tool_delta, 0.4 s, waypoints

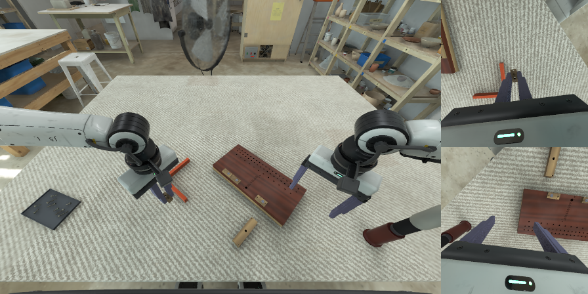R 270 441 196, 0 100 -1, -70 0 72, 109. L -167 458 210, 0 100 -1, -58 -1 -81, 16. Base. Head 0 48. Camera 534, 0 74 67, 100 0 0

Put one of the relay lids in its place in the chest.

R364441507500499502500 L584376490501500512493
